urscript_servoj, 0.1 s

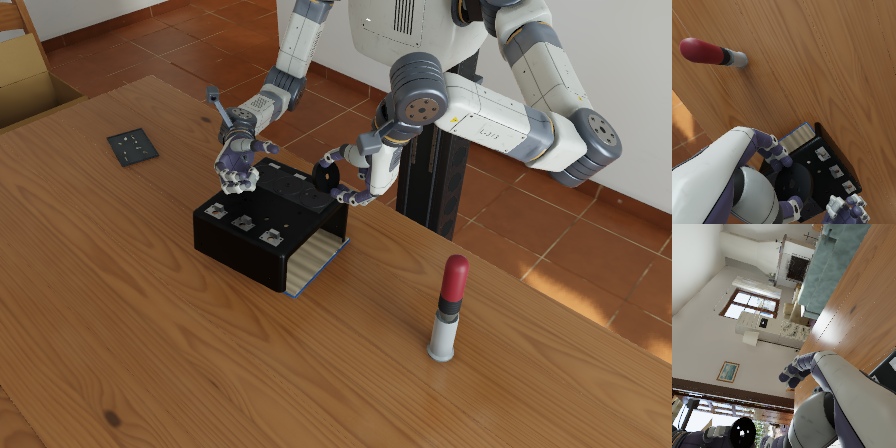R joints 16 12 -28 98 91 -25 46, 560 51 1019, 0 94 34, 97 9 -24, 67, tips 15 6 124, 24 87 125, 6 88 125, -10 40 66, -22 39 59. L joints 58 51 -37 99 93 -101 142, 541 216 1068, 13 -88 -46, 11 -45 89, 37, tips 15 -23 124, 24 -73 125, 6 -76 125, -10 -43 56, -22 -42 51. Torso joints 709. Base. Camera 1076 710 1611, -55 -50 -66, -67 74 0
servoj([0.2870, 0.2140, -0.4881, 1.7022, 1.5924, -0.4383, 0.8082]) # right
rq_move(77) # right
set_thumb([0.015, 0.006, 0.124]) # right
set_index([0.024, 0.087, 0.125]) # right
set_middle([0.006, 0.088, 0.125]) # right
set_ring([-0.010, 0.040, 0.066]) # right
set_little([-0.022, 0.039, 0.059]) # right
servoj([1.0089, 0.8958, -0.6456, 1.7340, 1.6168, -1.7552, 2.4709]) # left
rq_move(157) # left
set_thumb([0.015, -0.023, 0.124]) # left
set_index([0.024, -0.073, 0.125]) # left
set_middle([0.006, -0.076, 0.125]) # left
set_ring([-0.010, -0.043, 0.056]) # left
set_little([-0.022, -0.042, 0.051]) # left
set_torso([0.709])
set_base([0.000, 0.000, 0.0000])

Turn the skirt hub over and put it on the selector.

set_index([0.024, 0.088, 0.125]) # right
set_middle([0.006, 0.089, 0.125]) # right
set_little([-0.021, 0.039, 0.059]) # right
servoj([1.0154, 0.8317, -0.6639, 1.6997, 1.6259, -1.7520, 2.5090]) # left
rq_move(196) # left
set_thumb([0.015, -0.029, 0.123]) # left
set_index([0.024, -0.072, 0.125]) # left
set_middle([0.006, -0.072, 0.124]) # left
set_ring([-0.011, -0.043, 0.056]) # left
set_little([-0.021, -0.041, 0.051]) # left
